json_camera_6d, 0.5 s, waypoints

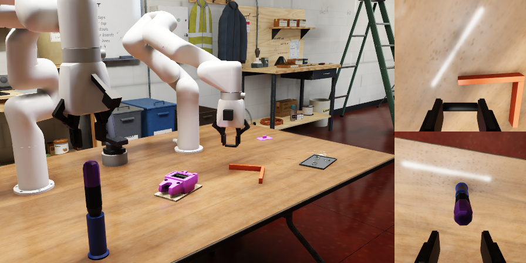R -231 4 789, 1 97 24, -66 19 -73, 50. L 124 28 1370, 2 97 25, 95 6 -30, 42. Camera 472, -2 -97 -24
{"right": {"position": [-0.231, 0.004, 0.789], "rotation": [0.752, 0.151, -0.642, -0.659, 0.192, -0.727], "gripper": 0.050}, "left": {"position": [0.124, 0.028, 1.370], "rotation": [0.302, -0.242, 0.922, 0.953, 0.058, -0.297], "gripper": 0.042}}

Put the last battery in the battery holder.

{"right": {"position": [-0.233, 0.026, 0.788], "rotation": [0.751, 0.147, -0.643, -0.660, 0.190, -0.727], "gripper": 0.051}, "left": {"position": [-0.009, 0.052, 1.226], "rotation": [0.524, -0.222, 0.822, 0.851, 0.112, -0.513], "gripper": 0.032}}
